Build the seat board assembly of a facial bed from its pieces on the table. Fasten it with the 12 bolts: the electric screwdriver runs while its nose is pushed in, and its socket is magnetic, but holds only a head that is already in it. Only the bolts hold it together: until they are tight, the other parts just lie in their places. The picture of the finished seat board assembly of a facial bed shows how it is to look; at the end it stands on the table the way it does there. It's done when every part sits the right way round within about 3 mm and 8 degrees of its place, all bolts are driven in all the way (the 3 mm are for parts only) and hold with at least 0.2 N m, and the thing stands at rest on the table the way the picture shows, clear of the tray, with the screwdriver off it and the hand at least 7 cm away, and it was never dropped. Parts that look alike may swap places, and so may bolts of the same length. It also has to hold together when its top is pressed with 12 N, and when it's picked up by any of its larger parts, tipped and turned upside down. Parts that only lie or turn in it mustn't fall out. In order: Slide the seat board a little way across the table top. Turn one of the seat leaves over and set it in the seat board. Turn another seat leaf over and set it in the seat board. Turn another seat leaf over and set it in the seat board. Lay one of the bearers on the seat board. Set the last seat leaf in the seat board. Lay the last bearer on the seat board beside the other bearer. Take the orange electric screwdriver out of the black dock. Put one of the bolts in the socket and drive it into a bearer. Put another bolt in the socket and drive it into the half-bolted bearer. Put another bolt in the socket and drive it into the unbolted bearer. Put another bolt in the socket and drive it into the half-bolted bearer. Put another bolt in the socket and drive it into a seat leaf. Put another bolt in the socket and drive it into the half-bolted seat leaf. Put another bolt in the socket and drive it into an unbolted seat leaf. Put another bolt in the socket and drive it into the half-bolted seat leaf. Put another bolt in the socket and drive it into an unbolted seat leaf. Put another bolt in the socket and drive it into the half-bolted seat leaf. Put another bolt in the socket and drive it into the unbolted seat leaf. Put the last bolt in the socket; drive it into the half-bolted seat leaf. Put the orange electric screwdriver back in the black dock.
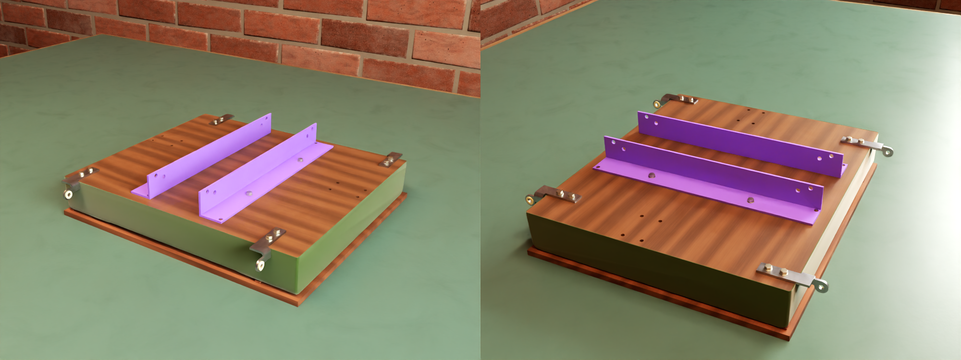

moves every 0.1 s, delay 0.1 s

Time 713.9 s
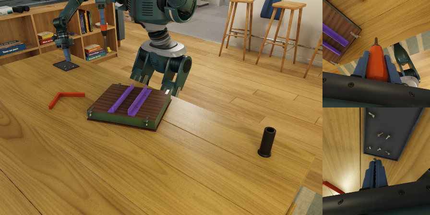C532 R366654629516594470527525593002e379572710 L431586578499600499480501598030e491530533

R534489479478468507500 L496503508500503500500
R533490479478469509500
R532490481477470510500
R532489481476471511500
R532489481475473513500
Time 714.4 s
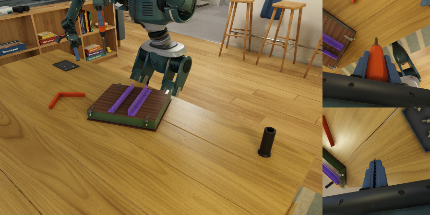C532 R384648618528580447467560573002e380570712 L429588582499600499486500599030e487531535

R533488481474474515500
R532488480474475516500
R532488479473477517500
R532488479472479518500
R533488479471480520500
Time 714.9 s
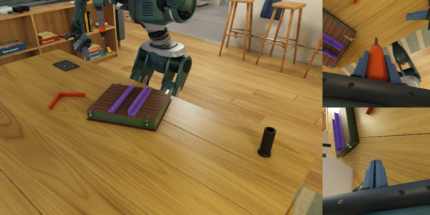C532 R401642606538559429426566515002e379573711 L429588582499600499486501599030e487531535

R532488480471482521500
R532488481471484521500
R530488483472486521500
R528488485474489520500
R521491488480492515500e510527498
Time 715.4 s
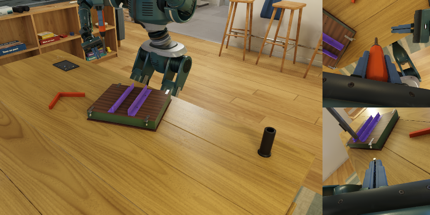C532 R418635595545533417411526462002e381587708 L429588582499600499486501599030e487531535

R514494491486495510500
R506497495493498506500 L500500500
R502500499498499502500
L500499500
hold
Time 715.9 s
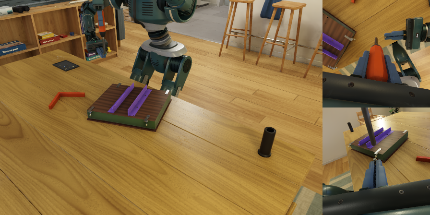C532 R424632591547523415412501452002e384596708 L429589582499600499486501599030e487531535

hold
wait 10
R501500499 L500499500500499500500
R502500497 L500498500500495500500
R503501495 L500497499500489500500
R505502491 L501497499500482500500
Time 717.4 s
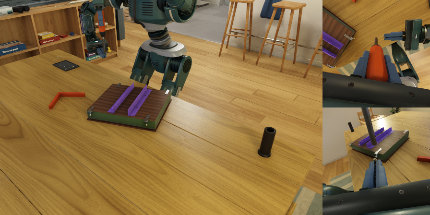C532 R425632590547522415412501452002e384596707 L429588582499600499480501598030e487531535

R508503487 L501497499500478500500
R508503486 L501499499500481500500
R506503487 L500501499500486501500
R505503491 L500502500500492501500
R503501495 L500502500
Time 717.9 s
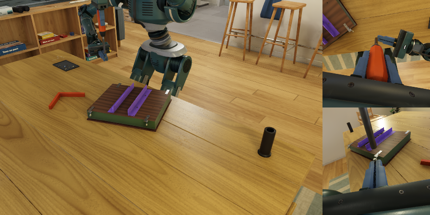C532 R429634583547522415412501452002e381600698 L429588582498600499450500586030e488528536

R501500498
hold
hold
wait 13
L501500501
L501502501e501498501
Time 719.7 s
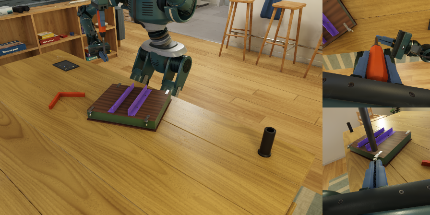C532 R429634582547523415412501452002e380600698 L429589582498600499450500586030e488529536

L502506501
L503508501
L503508501
L501506501
L500503501500498500500
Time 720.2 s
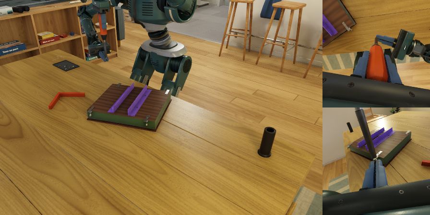C532 R429634582547523415412501452002e380600698 L430593582498600499449500586030e488529535

L500502500500495500500
L500501500500492500500
L500500500500488500500
L500499500500486500500
L500499500500486500500
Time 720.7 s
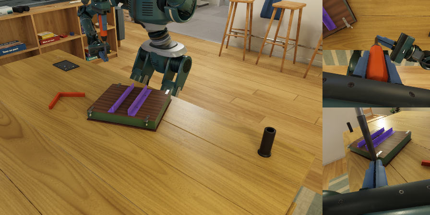C532 R429634582547523415412501452002e380600698 L430594582499600498437500578030e488529536

L500499500500487500500
L500499500500489500500e502494503
hold
L500499500500501501500
L501499500500503501500
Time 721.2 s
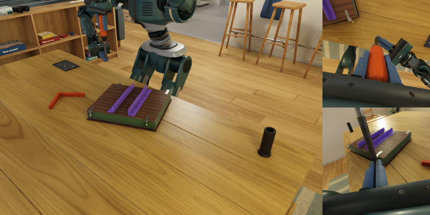C532 R429634582547522415412501452002e380601698 L430594582499600498425500566030e488527537

L501499500500504500500
L500499500
hold
hold
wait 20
R500500500500500500515
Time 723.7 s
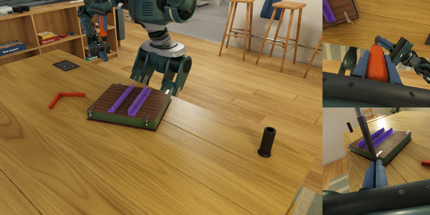C532 R429634582547523415412501452002e380600698 L431594582499600498428500569030e489528536

R500500500500500500505
R500500500500500500504
hold
hold
L500498500
L500497500
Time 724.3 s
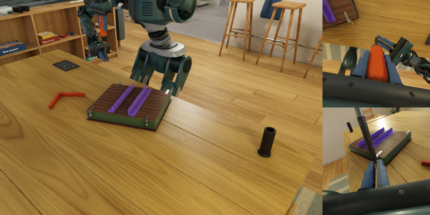C532 R429634582547523415412501452006e380600698 L431594582499600498428500569030e489528536

R499500502 L501495499
R498498505 L502492497
R494498510502501498500 L506490491500498500500
R489498514505502495500 L510489481500497500500
R484501516510504490500 L517491469500496500500
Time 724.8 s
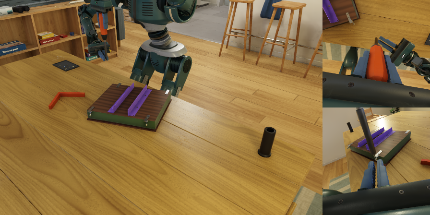C532 R427634585547523415412503452006e381599700 L432591580499600498427500568030e491527535

R480504517517508483500 L524493460500494500500e537500480
R477507516522511478500 L526495456500493500500
R475508515525513476500 L524496456500493500500
R474509514526514475500 L523498457500493499500e537507487
R473509514525516476500 L524499457500493499500
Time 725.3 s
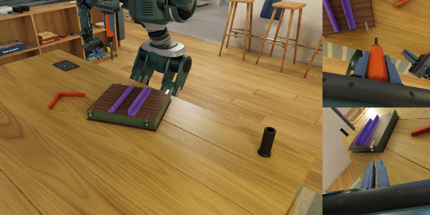C532 R417636594543536417414545474006e378585706 L443588559498600499420500560030e510528525

R474509515525518476500 L525499457500494500500
R475510516525519476500 L525500457500494500500e536509492
R475510516524520477500 L524502457499493499500
R473509516524522477500 L524503457499493500500
R474508516523523478500 L524506458500493500500
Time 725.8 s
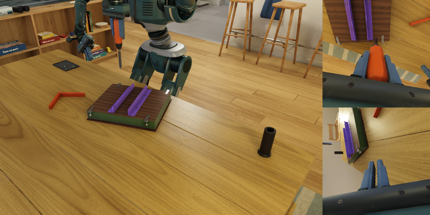C532 R403642603537555425444578529006e378574708 L457589536499600499413500549030e530534520

R474509516523524479500 L524508459500493500500e527512499
R474509516522525480500 L525510459500494499500
R474509517521526481500 L524510459500494500500
R474509517521528481500 L523511458500493500500
R474509516521529482500 L523511457499493500500e516509501
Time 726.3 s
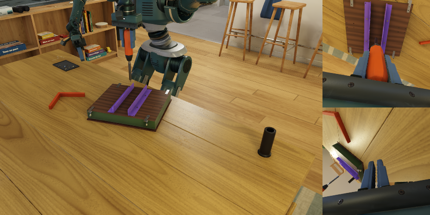C532 R389646612530571436499567574006e379570711 L470594513499600499408500538030e544542519

R474509516520530483500 L523512458499494500500
R473508517519531484500 L523512459500494500500
R473508517518532485500 L522515459500493499500
R474508516517532487503 L521517461500494500500
R475508516516532488500 L518518468499495500500
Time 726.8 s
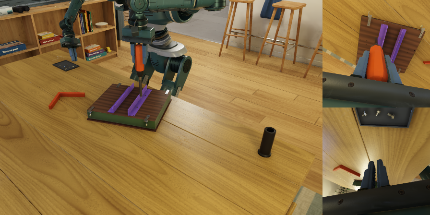C532 R375650621522583450560529574006e380569712 L482601489500600499403500526030e551547519

R477507515515531489500 L514518478499497500500
R481506513512526492500 L508516488499498500500e501503499
R487505509509518495500 L503511496500499500500
R492503506505510497500 L500505500
hold
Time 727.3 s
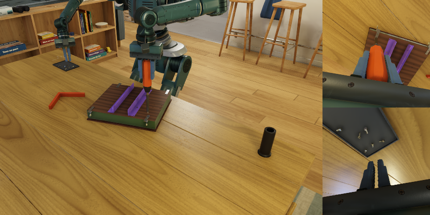C532 R365654628515591462592501538008e379569711 L489611479500600498402500521030e552551518

R500500500500501500500
hold
R500500500
hold
hold
hold
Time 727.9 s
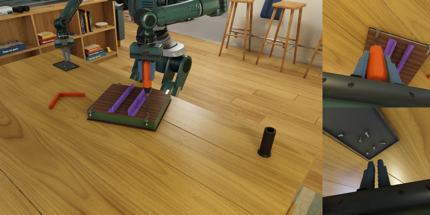C532 R364654628514592463594499535008e379569711 L489611479500600498402500521030e552551518

hold
hold
hold
hold
hold
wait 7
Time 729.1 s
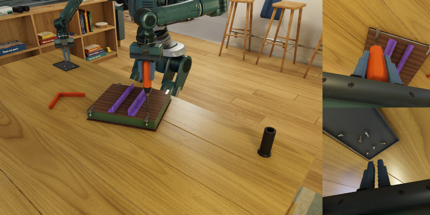C532 R364654628514592463594499535008e379569711 L489611479500600498402500521030e552551518

hold
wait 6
L500500501
L500502501
L501504501
L501506502
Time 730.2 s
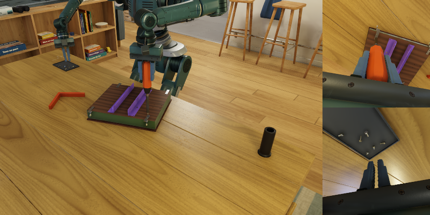C532 R364654628514592463594499535008e379569711 L489612479500600498402500521030e552551518

L501506502
L500504501
L500502500
L500501500
hold
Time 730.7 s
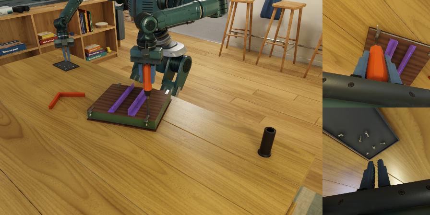C532 R364654628514592463594499535008e379569711 L489615480500600498402500521030e553552518

hold
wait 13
L500499500
hold
L500500500
L500501500
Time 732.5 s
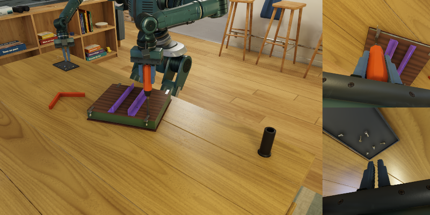C532 R364654628514592463594499535008e379569711 L489615479500600499402500521030e553553518

L500501500
L499501500
hold
L500501500
L500501500
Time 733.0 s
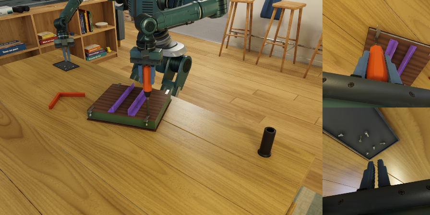C532 R364654628514592463594499535008e379569711 L489616480500600498402500521030e552553518

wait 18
L499500500
hold
hold
L498500501
hold
hold
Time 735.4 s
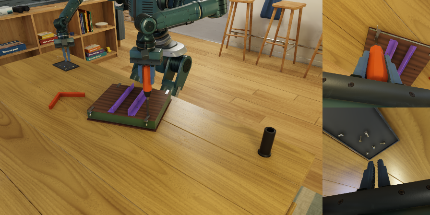C532 R364654628514592463594499535008e379569711 L488616480501600498402501521030e552553518

L500500500
hold
L500501500
L500501500
L501501499
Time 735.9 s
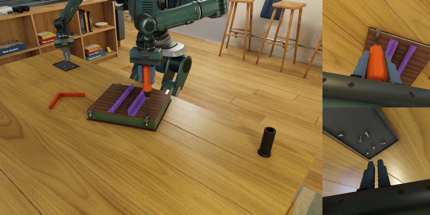C532 R364654628514592463594499535008e379569711 L488616480501600498402501521030e552553518

hold
L500501500
hold
hold
hold
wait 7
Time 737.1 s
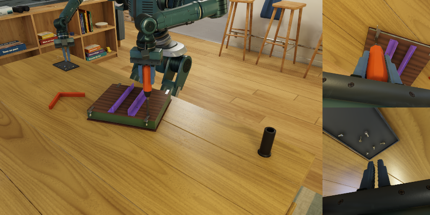C532 R364654628514592463594499535008e379569711 L489616480500600498402500521030e552553518

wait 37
L500502500
L500503500
L501504500
R500500500 L501505500
L501506500
L500505500
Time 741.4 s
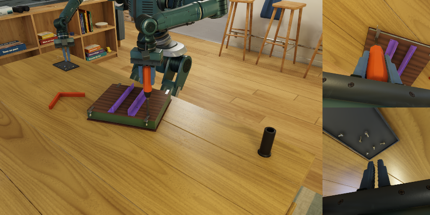C532 R364654629514592463594500535008e379569711 L489617480500600498402500521030e553553518

L500505499
hold
L500505500
hold
hold
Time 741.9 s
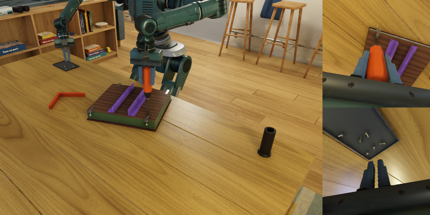C532 R364654629514592463594499535008e379569711 L489617480500600498402501521030e552553518

hold
hold
L501505500
hold
hold
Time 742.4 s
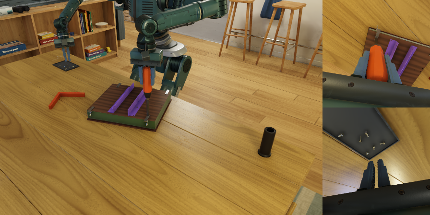C532 R364654629514592463594499535008e379569711 L489617480500600498402500521030e553553518

L500505499
hold
hold
L501505500
hold
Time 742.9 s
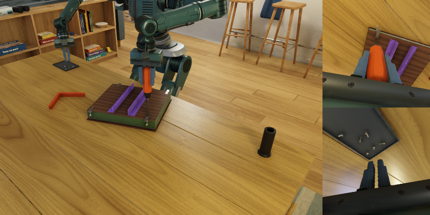C532 R364654629514592463594500535008e379569711 L489617480500600498402500521030e552553518

hold
hold
hold
hold
hold
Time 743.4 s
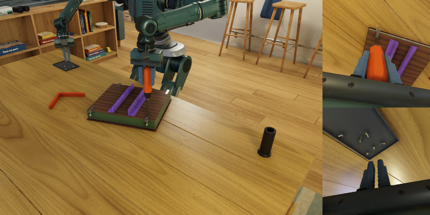C532 R364654629514592463594499535008e379569711 L489617480500600498402500521030e553553518

hold
hold
hold
hold
hold
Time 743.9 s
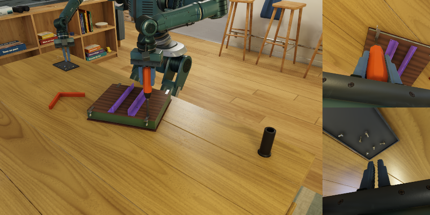C532 R364654629514592463594499535008e379569711 L489617480500600498402500521030e553554518

hold
hold
hold
hold
hold
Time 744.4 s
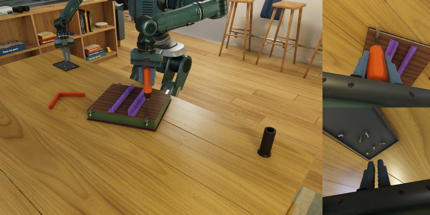C532 R364654629514592463594499535008e379569711 L489618480499600498402500521030e553554518

hold
hold
hold
hold
hold
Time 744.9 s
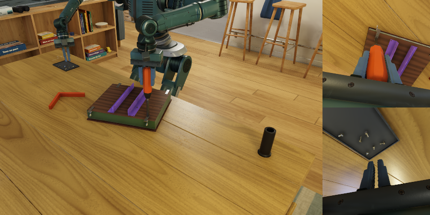C532 R364654629514592463594499535008e379569711 L489618480500600498402500521030e553554518

hold
hold
hold
hold
hold
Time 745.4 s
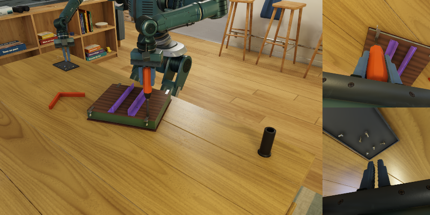C532 R364654629514592463594499535008e379569711 L489618480499600498402500520030e553554518

hold
hold
hold
hold
hold
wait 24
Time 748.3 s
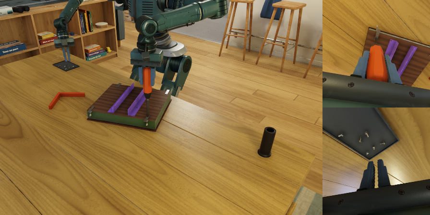C532 R364654629514592463594499535008e379569711 L489618480499600498402500521030e553554518

hold
hold
hold
hold
hold
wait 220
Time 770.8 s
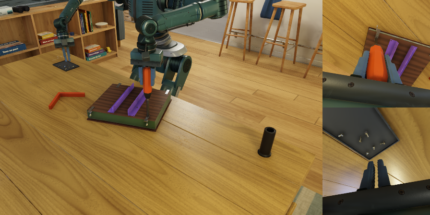C532 R364654629514592463594499535008e379569711 L489618480499600498402500521030e553554518

hold
hold
hold
hold
hold
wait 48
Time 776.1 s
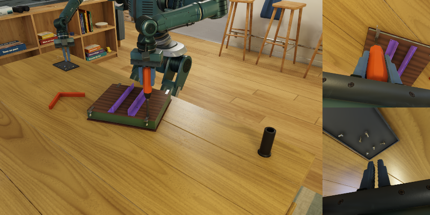C532 R364654629514592463594499535008e379569711 L489618480499600498402500521030e553554518

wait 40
R500501500
R500505499 L500502500
R501510499500499500500 L500499500
R501515499 L500495500
R500517499500499500500 L500489502
R499515500500499500500 L498480505500501500500
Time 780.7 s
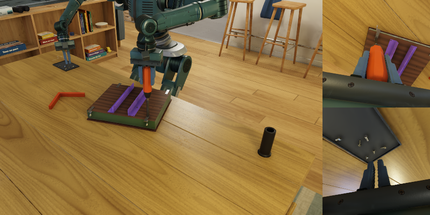C532 R364659628515592463593499536008e378570710 L489617480500600498402500521030e553553518

R500512501500499500500 L493473510500504500500
R500509500 L487471518500507500500e496487502
R500506499 L482470525500510500500
R500504500 L479469531500511500500
R500502500 L476470534500512500500
